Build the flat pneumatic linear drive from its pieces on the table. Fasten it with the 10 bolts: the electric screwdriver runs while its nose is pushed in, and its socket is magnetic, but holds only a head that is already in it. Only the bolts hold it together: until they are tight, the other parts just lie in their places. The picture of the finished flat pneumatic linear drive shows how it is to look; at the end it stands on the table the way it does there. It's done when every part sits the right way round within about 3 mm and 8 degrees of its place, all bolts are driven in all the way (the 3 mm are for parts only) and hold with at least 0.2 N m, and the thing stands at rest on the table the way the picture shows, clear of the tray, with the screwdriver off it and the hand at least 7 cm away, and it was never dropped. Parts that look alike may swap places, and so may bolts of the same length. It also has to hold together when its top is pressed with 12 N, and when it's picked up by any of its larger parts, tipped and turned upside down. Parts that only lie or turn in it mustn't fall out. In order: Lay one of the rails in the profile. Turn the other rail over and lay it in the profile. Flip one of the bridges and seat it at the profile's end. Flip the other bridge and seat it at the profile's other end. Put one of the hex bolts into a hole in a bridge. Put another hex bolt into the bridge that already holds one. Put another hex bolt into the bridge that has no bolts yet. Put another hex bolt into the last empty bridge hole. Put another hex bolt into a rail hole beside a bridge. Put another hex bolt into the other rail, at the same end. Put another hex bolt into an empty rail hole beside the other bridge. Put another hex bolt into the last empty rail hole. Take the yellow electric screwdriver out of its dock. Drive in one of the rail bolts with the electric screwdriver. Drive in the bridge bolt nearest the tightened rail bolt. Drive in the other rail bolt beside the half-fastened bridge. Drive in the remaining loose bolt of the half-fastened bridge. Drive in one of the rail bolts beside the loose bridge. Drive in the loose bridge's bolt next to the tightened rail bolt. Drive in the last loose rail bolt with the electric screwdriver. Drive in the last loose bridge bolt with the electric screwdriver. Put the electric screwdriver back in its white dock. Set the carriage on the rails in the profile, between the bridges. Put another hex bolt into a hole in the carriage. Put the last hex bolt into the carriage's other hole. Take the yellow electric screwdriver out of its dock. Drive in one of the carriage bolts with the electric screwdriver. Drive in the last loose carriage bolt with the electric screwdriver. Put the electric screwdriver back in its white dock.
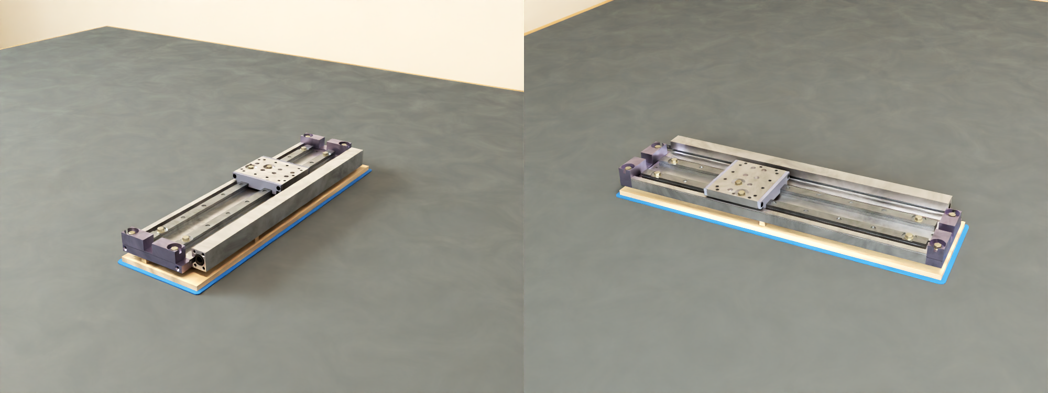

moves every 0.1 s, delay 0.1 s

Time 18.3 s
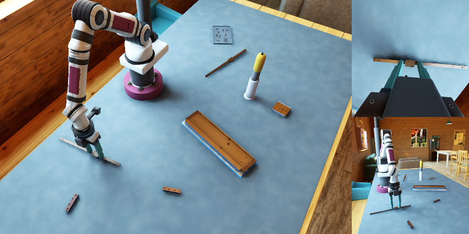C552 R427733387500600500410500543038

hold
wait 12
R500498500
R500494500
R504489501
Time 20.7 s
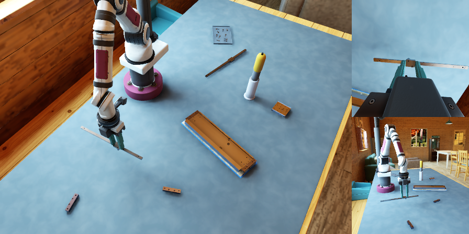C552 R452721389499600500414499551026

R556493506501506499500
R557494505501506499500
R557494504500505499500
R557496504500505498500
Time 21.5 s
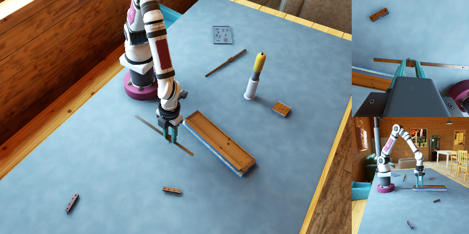C552 R498717394497600500423498564026

R557502505500506498500
R557503505501506498500
R559504505501505499500
R558506505500505499500
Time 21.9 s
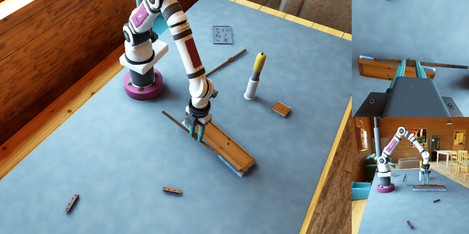C552 R522718396497600500429498570026

R553510505500505499500
R545512505500504499500
R535513505500503499500
R524512504
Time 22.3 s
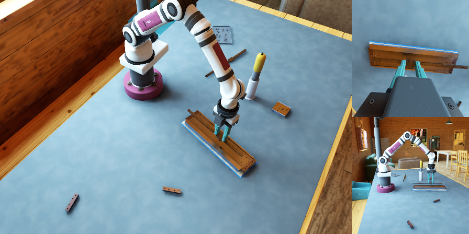C552 R544722399497600501434497575026

R513510502500501499500
R505507500
hold
hold
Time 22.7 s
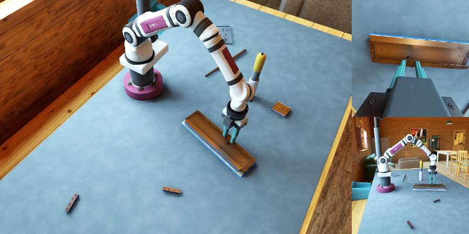C552 R550726400497600501435498576026

hold
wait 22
R500501500
R501503499
R501505498
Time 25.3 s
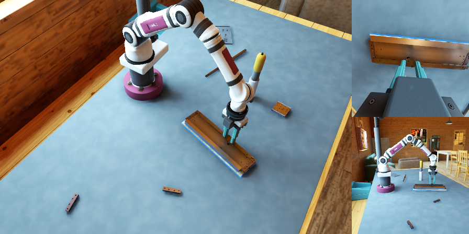C552 R550726400498600501435498576026

R501505499
R500504500
R500502500
R501501501
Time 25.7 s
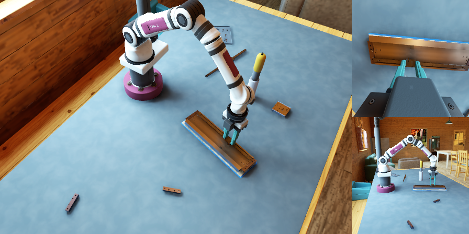C552 R551728399498600501435498576026

hold
R501500501
R500501500
R500502500
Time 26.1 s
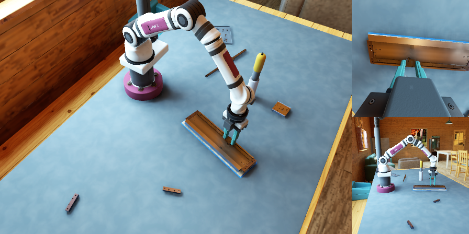C552 R551729399498600501435498576026

R500503500
R500503500
R500502500
R500502500
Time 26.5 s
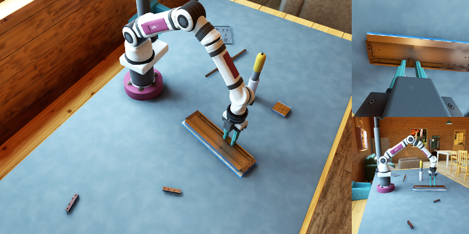C552 R551730399498600501435498576026

hold
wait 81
R500502500500500500514
R500502500500500500508
hold
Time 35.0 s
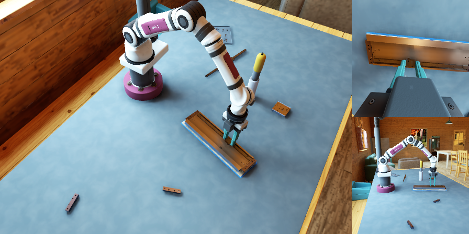C552 R551730399497600501435498576026

hold
hold
R500498500
R500494501
R499488505500496501500
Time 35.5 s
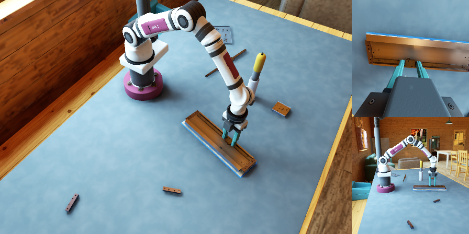C552 R551730400497600501435498576034

R498482511500492502506
R496478518500486504500
R494477525500480505500
R493478531500475507500
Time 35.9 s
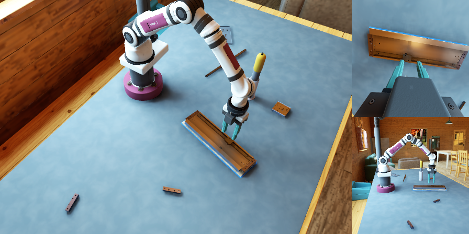C552 R550723404495600500427496568040

R492481534500472508500
R492484535500470509500
R493486534501470509500
R494488532501470510500
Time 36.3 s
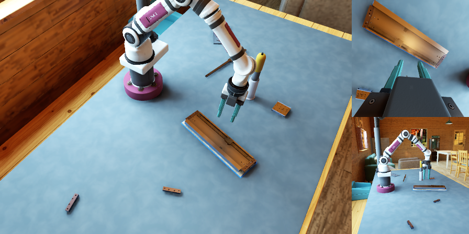C552 R547715418486599494407489535040

R494490529501470510500
R495491528500470510500
R495492527500470510500
R496493526501471510500
